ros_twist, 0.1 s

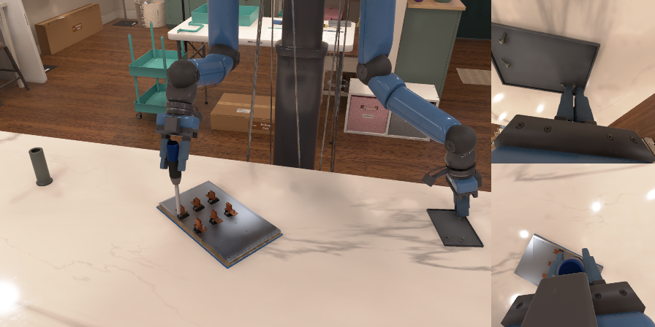R 520 -224 186, 52 1 -85, 0 -100 -1, 35. L 301 512 18, -5 25 -97, -98 -18 0, 8. Camera 1369 165 747, -83 -20 -52, -24 97 0

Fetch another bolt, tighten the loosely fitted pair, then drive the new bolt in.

right_twist: {linear: {x: 0.009, y: 0.003, z: 0.000}, angular: {x: 0.00, y: 0.00, z: 0.00}}
right_gripper: {position: 0.000}
left_twist: {linear: {x: 0.000, y: 0.000, z: 0.000}, angular: {x: 0.00, y: 0.00, z: 0.00}}
left_gripper: {position: 0.009}
